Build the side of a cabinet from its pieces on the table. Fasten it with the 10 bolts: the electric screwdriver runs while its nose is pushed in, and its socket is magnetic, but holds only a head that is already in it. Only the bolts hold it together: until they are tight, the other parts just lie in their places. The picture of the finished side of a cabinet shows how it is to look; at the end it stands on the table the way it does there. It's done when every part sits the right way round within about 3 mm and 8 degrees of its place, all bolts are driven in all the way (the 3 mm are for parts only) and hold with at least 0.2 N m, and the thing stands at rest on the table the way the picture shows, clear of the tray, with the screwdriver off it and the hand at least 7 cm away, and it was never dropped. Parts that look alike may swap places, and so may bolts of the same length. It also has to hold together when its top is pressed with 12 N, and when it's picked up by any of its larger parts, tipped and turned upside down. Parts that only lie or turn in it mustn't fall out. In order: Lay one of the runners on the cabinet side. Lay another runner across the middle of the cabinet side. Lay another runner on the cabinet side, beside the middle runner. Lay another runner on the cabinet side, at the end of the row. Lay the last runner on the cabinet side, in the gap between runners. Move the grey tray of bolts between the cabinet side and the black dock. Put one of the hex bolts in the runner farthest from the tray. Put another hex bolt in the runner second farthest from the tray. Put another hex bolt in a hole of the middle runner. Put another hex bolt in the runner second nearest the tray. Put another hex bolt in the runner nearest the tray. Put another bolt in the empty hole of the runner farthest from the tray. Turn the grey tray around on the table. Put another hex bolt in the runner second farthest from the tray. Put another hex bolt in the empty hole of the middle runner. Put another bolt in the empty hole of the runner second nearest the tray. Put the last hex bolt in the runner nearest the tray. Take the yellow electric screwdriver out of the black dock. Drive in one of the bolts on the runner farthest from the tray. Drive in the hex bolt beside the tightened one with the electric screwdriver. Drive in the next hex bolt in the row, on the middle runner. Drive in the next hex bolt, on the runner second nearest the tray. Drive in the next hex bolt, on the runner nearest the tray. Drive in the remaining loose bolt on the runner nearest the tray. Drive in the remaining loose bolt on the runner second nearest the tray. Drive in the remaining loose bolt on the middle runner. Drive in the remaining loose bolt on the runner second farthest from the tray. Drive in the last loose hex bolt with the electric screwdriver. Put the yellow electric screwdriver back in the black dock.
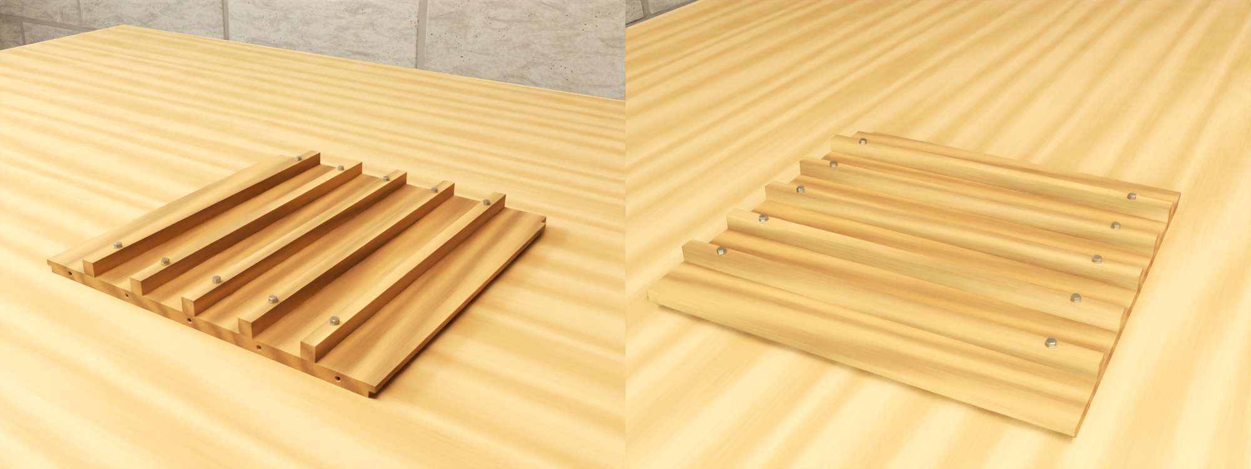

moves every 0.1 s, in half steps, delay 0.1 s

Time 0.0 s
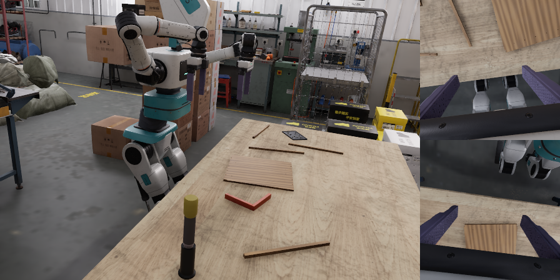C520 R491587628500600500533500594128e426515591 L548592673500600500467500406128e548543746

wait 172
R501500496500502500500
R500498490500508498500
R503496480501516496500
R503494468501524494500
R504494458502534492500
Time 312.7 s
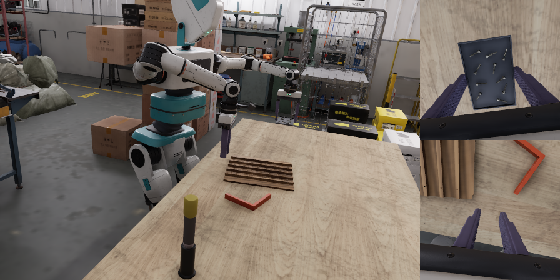C520 R523629570500600499475499403038e452538557 L619638733500600501405500532096e561565781

R416484454501504502500e405526484 L448472457500536502500
R422486455 L448474457500536500500
R429492459500502502500 L448476457498538500500
R448492469 L448476459500538502500
R465494482500502500500 L448474459500536502500
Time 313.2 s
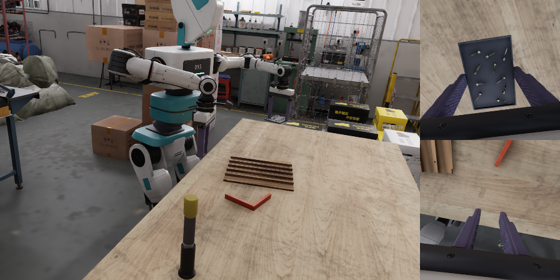C520 R503626559500600500473500404038e427544553 L606632723501600500420500561096e560564782

R483498492 L451474456500536500500
L450474458500536500500
R500500500500500502500 L454476461500534500500
L458480468500530500500
L467484476500522502500
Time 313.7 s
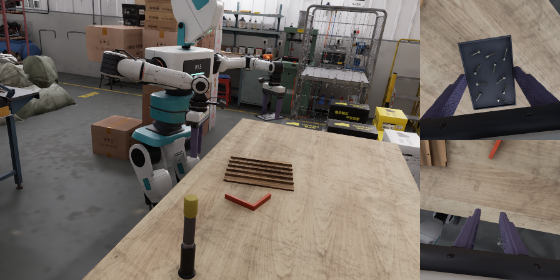C520 R496625555500600500472500404038e422545553 L593627711500600500446500584096e563564779

L477486482500514502500
L490490491
L497494497498502500500
hold
hold
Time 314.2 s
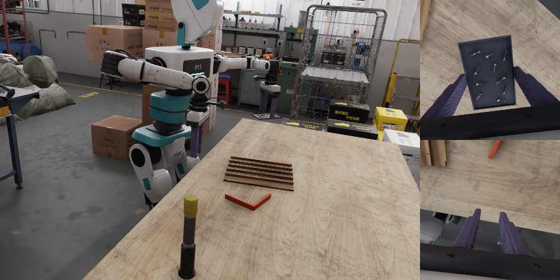C520 R497625555499600500472500404038e423545553 L586624706500600500460500592096e564565778

L500494500
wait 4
B499500498
R494500499 L501494496 B496500493
R482500496500504500500 L501494486500504498500e511496486 B491500484
R471500493500506500500 L502492474500506498500 B486500474
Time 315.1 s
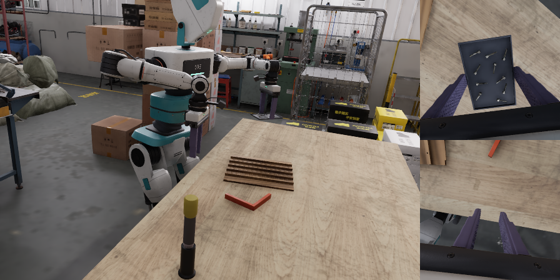C520 R495625555499600500471500404038e421545554 L586625705500600500461500592096e564565777

R463500491498508500500 L500492465500508500500 B482501465
R463502491500508500500 L500494465500508500500 B477501457
R466500494500508498500 L499494467500508500500 B473501450
R464498498500506500500 L497492469500506498500e517500471 B469501443
R465498500500506500500e470522514 L495492470499506498500 B466502437
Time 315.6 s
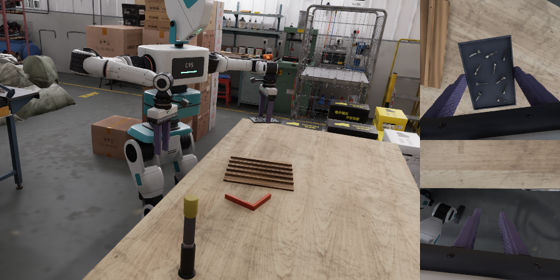C520 R459625558499600500451500413038e385548571 L580625686499600500481500598096e573567760

R471500502500506500500 L494494474498506500500e510500476 B464503432
R473500502500506500500 L495494478500506500500 B462503427
R479498503 L495492478 B460503424
R481500504500504502500 L491494486500504500500 B458503422
R485498503 L494492490 B457503420
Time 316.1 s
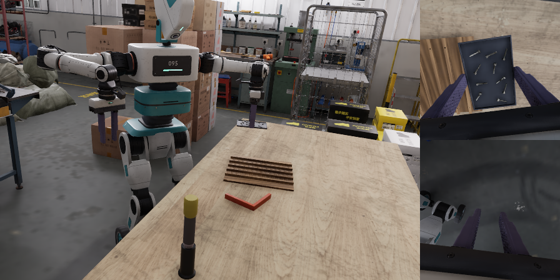C520 R404625579500600500427500432038e337553615 L558625662500600500513500599096e576567734

R489498504500502500500 L496494493 B457503420
B458503421
R500500500 L500494500 B459503423
R506500499 L505494505 B461503425
R509500498500498502500 L506494508 B463503429
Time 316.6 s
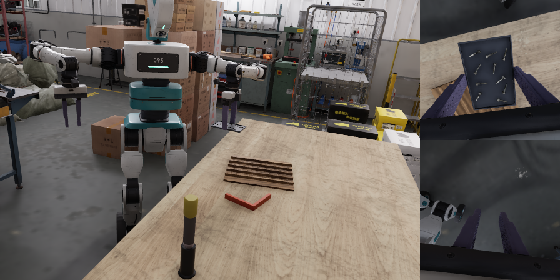C520 R356625619500600500409500459038e305554674 L529625649500600500543500590096e569567712

R512500493 L510494510500498500500 B465502434
R515500487500496500500 L514494511500496500500 B468501440
R516500485500494500500 L515494514500494500500 B472501447
R519500482500494500500 L519494517500494500500 B476501454
R523500479500494500500 L523496518500494500500 B480501462
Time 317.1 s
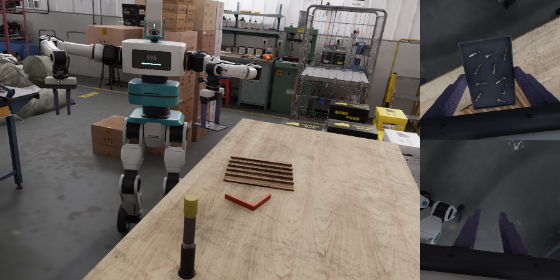C520 R334625653500600500402500478038e294552720 L510624648500600500560500580096e561567702

R523500479502494500500 L527496516500494500500 B484501470
R524500477502494500500 L527494518500494500500 B489500479
R525500473500492500500 L528494519500492500500 B494500488
R523500470498492500500 L528494521500492500500
R522500474500492500500 L525494518500492500500 B505500500
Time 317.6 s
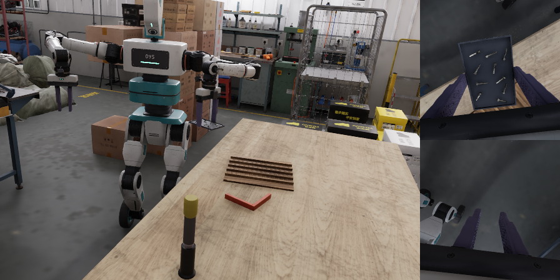C520 R331625668499600501401499483038e295548733 L506624653500600500565500576096e560565705

R516500483500494500500 L517494514 B513500501
R507500489 L509496506 B521500500
R501502494 B527500500
L500494500500498500500 B534500500
R500500500 B541500500
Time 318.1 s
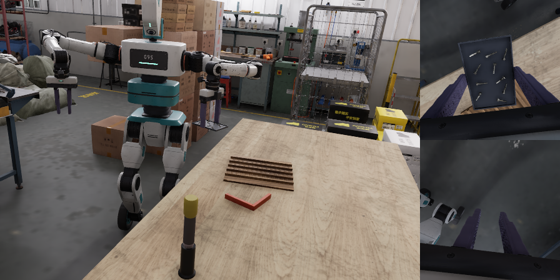C520 R333625655499600500402499479038e296546719 L509625648500600500562500579096e561564702

B547500499
B552500499
B556500500
B560500500
B564500500
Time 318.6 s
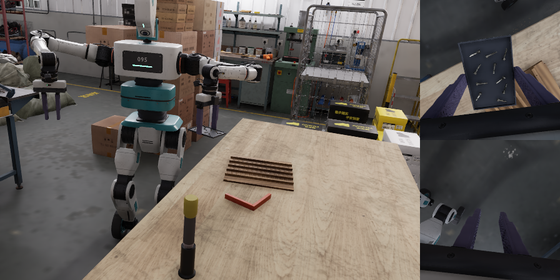C520 R330625632499600500402499479038e293546693 L506624625500600500561500579096e558564676

B567500500
B569500500
B570500500
B571500500
B571500500
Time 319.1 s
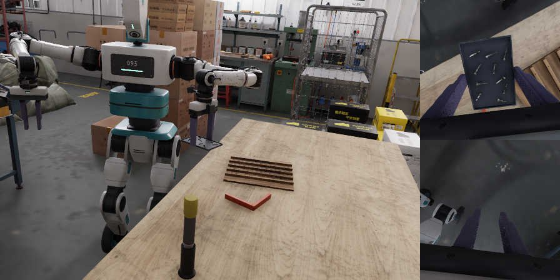C520 R325625592499600500402499479038e288546656 L500624585500600500561500579096e553564639

B569500500
B567500500
B565500500
B561500500
B557500500
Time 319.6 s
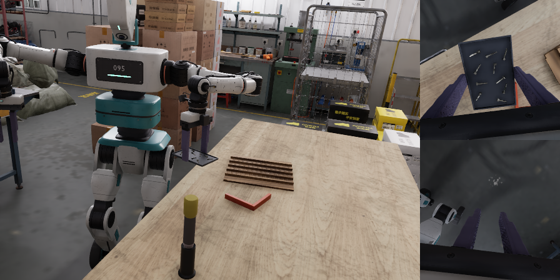C520 R319625554499600501402499479038e282546619 L495624547500600500561500579096e547564602

B552500500
B547500500
B542500500
B535500500
B528500500
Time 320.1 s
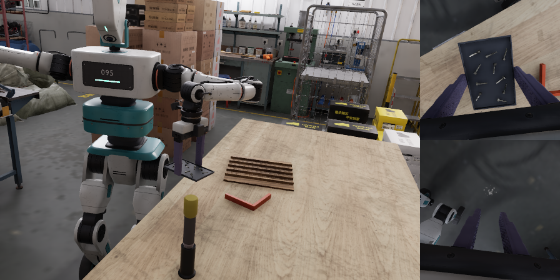C520 R316625527499600501402499479038e279546591 L491625520500600500561500579096e543564574

B521500499
B514500499
B507500500
L501494504 B502500503
R505500497500498500500 L506494508 B502500510
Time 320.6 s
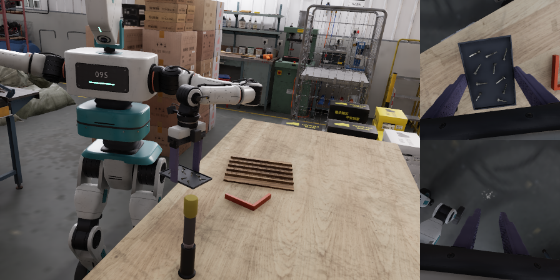C520 R314625516499600501402499479038e277546581 L490625509500600500561500579096e542564563

R513500487500496500500 L514494511500496500500 B504500519
R519500478500494500500 L521494515500492500500 B506500528
R524500477500492500500 L524494520500492500500 B508500536
R525498479500492500500 L523494524500494500500 B510500543
R525500479500494500500 L519494523500494500500 B511500550
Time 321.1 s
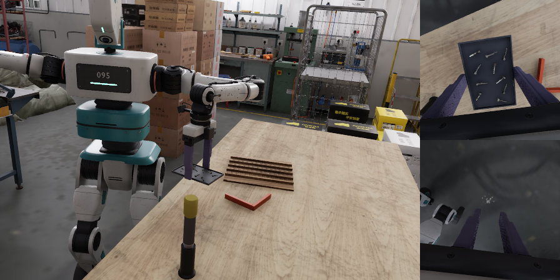C520 R326625503499600501406499467038e282544562 L501624518500600500551500586096e546562578

R525502481500494500500 L517494522500494500500 B512501557
R526500485498492500500 L517494524500494498500 B514501564
R525498487498494500500 L515494524502494499500 B515501569
R521500490500496500500 L512494519502494500500e497502524 B516501573
R516500493500496500500e517492490 L509494516500496500500 B516501576
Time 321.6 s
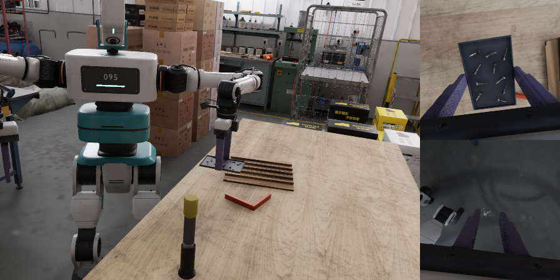C520 R360625476499600500419499441038e302543522 L523624541500600500524500597096e549560611

R513498495500496500500 L505496515500496500500 B517501578
R511498496 L501494513 B517501580
R509502498499498498500 L502494509500498500500 B517501581
R506500499 L501494504 B517502580
B517502578
